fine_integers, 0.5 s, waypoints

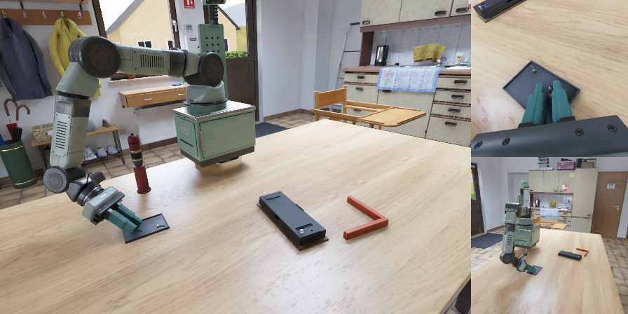R 241 -407 782, 63 53 -57, 65 -76 0, 14. Camera 888 -490 1195, -78 50 -37, 56 82 -6
24096,-40748,78178,-23801,-8745,-12450,1421

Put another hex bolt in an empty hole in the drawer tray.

24113,-40727,78139,-23815,-8758,-12436,21
